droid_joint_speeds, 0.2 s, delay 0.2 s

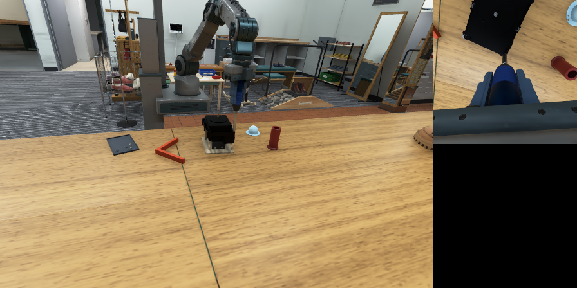R joints 67 40 -28 70 19 74 -29, 132 -602 224, 0 0 -100, 91 41 0, 33. Torso joints 453. Base. Camera -184 -1333 458, 28 84 -47, 95 -29 6

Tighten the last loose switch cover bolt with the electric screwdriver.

[0.00, 0.01, 0.00, 0.01, 0.00, -0.02, 0.00, 0.79, 0.000, 0.000, 0.000, 0.00]
